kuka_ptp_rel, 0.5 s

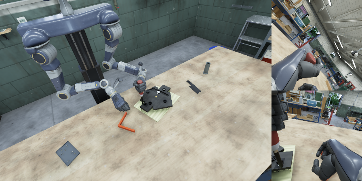R joints -58 -2 -5 93 -45 -58 97, 365 106 113, 25 43 -87, 96 -23 16, 1, tips 18 35 106, 19 59 108, 6 43 74, -10 40 66, -22 39 59. L joints 23 -22 13 97 108 -77 -17, 365 165 268, 27 -96 13, -96 -28 -9, 0, tips 36 -63 102, 19 -34 72, 5 -33 71, -9 -30 66, -22 -30 64. Torso joints 683. Base. Camera 941 -75 829, -67 30 -68, 50 86 -12

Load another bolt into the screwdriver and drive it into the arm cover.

R: GRIP(1.3)
L: PTP_REL {A1 -0.06, A2 0.27, A3 -0.14, A4 -0.13, A5 -0.09, A6 0.22, A7 0.08}
L: GRIP(0.5)
L: SET_middle({middle_x 1.2, middle_y -0.1, middle_z 0.1})
